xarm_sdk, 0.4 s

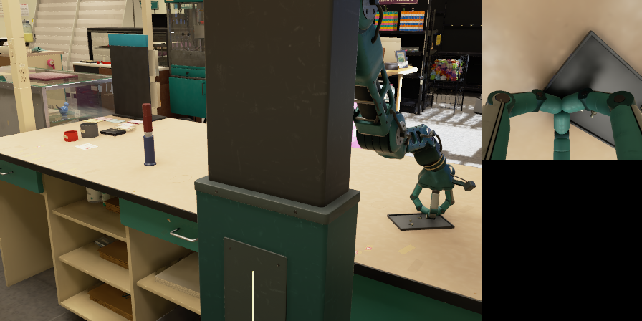R 612 -53 2, 3 3 -100, -76 66 0, 1, tips 0 -8 136, 7 4 137, -9 5 134. Base. Camera -713 -377 543, 77 57 -28, 60 -80 -1
arm.set_servo_cartesian([612.2, -52.7, 1.8, 179.9, 2.5, -131.0])
arm.set_gripper_position(7)
arm.move_thumb(0.0, -7.9, 135.6)
arm.move_index(7.4, 4.3, 136.6)
arm.move_middle(-8.8, 5.1, 134.5)
base.move(0.0, 0.0, 0.0)

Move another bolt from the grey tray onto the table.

arm.set_servo_cartesian([611.3, -52.7, 43.3, 179.7, 2.4, -131.0])
arm.set_gripper_position(0)
arm.move_thumb(0.0, -6.3, 134.1)
arm.move_index(3.7, 2.5, 133.5)
arm.move_middle(-4.9, 3.2, 133.1)
base.move(-0.1, 0.0, 0.0)
